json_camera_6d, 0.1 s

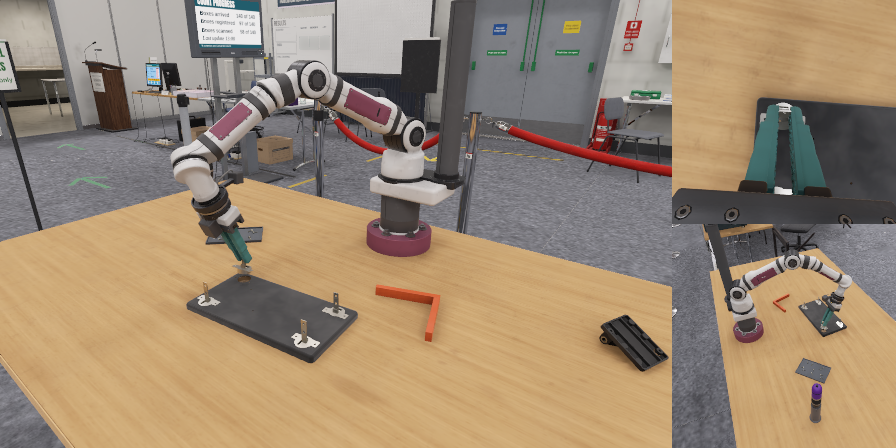R -201 69 902, 23 71 66, 84 20 -50, 10. Camera 1232, 0 -93 -38
{"arm": {"position": [-0.201, 0.069, 0.902], "rotation": [0.487, -0.676, 0.553, 0.842, 0.196, -0.503], "gripper": 0.010}}

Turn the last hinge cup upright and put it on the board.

{"arm": {"position": [-0.201, 0.078, 0.903], "rotation": [0.491, -0.670, 0.557, 0.841, 0.198, -0.504], "gripper": 0.007}}
